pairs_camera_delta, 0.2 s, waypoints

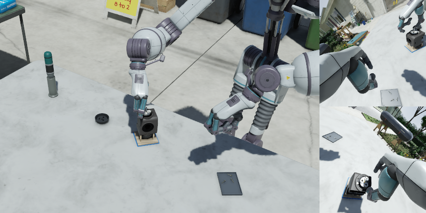R -78 16 1572, -6 80 60, -1 60 -80, 39, tips 22 17 145, 22 99 146, 8 54 92. L 217 93 1347, -5 80 59, 94 -17 31, 8, tips 24 -38 133, 26 -78 135, 9 -55 93. Base. Camera 1112, 5 -80 -60

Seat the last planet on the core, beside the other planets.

R: position x=+0 y=+7 z=+4 rotation rx=-0.2 ry=-0.4 rz=-1.1 grip=+1 thumb thumb_x=+0 thumb_y=+0 thumb_z=+0 index index_x=+0 index_y=-1 index_z=+0 middle middle_x=+0 middle_y=+0 middle_z=+0 | L: position x=+0 y=+0 z=+0 grip=-1 thumb thumb_x=+0 thumb_y=+0 thumb_z=+0 index index_x=+0 index_y=+0 index_z=+0 middle middle_x=+0 middle_y=+0 middle_z=+0 | base forward=+0 left=+0 turn_left=+0.0
